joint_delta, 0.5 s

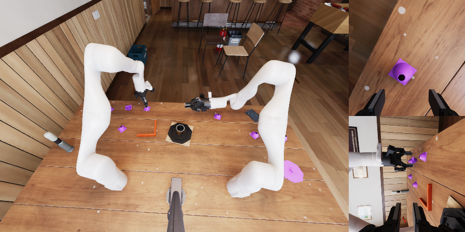R joints -11 59 -9 100 -78 76 67, 530 -64 162, 0 98 -18, 0 -18 -98, 19. L joints 10 46 7 81 -6 54 59, 612 275 87, 0 0 -100, -87 -50 0, 66. Camera -85 4 819, 62 3 -79, 5 -100 0

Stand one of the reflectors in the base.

L484513471495524489582495
